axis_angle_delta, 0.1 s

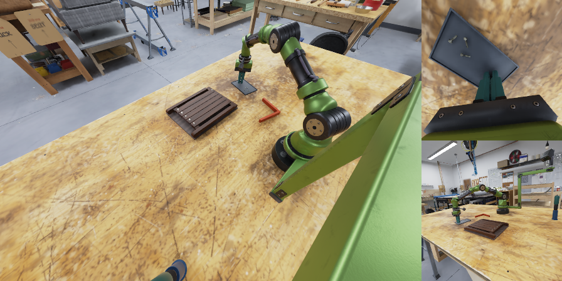R 502 -265 15, 0 0 -100, 80 59 0, 6. Camera 32 450 536, 41 -40 -82, -69 -72 0

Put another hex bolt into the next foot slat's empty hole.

position: 0.0 0.2 1.5; rotation: -0.01 -0.01 -1.00 0.2; gripper: 0.7
